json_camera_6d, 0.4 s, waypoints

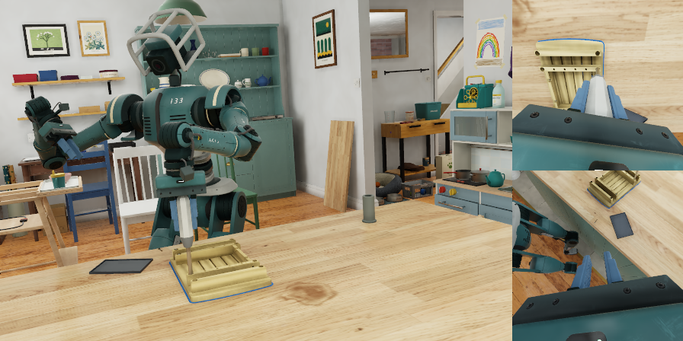R -577 -49 1458, 64 75 -14, -24 3 -97, 24. L -164 126 1064, 8 98 16, -99 9 -10, 30. Base. Camera 447, -8 -98 -16
{"right": {"position": [-0.577, -0.049, 1.458], "rotation": [0.728, -0.656, -0.200, -0.242, 0.028, -0.970], "gripper": 0.024}, "left": {"position": [-0.164, 0.126, 1.064], "rotation": [0.118, 0.153, -0.981, -0.990, 0.095, -0.105], "gripper": 0.030}, "base": [0.000, 0.000, 0.000]}

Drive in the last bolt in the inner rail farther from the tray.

{"right": {"position": [-0.577, -0.049, 1.458], "rotation": [0.728, -0.656, -0.200, -0.242, 0.028, -0.970], "gripper": 0.024}, "left": {"position": [-0.164, 0.133, 1.065], "rotation": [0.118, 0.157, -0.981, -0.990, 0.093, -0.104], "gripper": 0.000}, "base": [0.000, 0.000, 0.000]}
